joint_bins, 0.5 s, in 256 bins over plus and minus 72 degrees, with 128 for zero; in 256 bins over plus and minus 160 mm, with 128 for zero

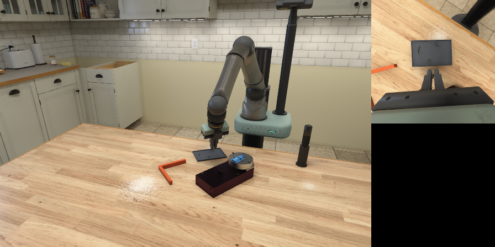R joints 13 39 3 90 -13 66 -40, 540 -132 84, -27 -11 -96, -58 81 7, 6. Torso joints 430. Base. Camera 1518 95 608, -87 -32 -38, -34 94 -2

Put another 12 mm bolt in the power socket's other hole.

107 142 128 104 102 161 113 0 128 128 128 128
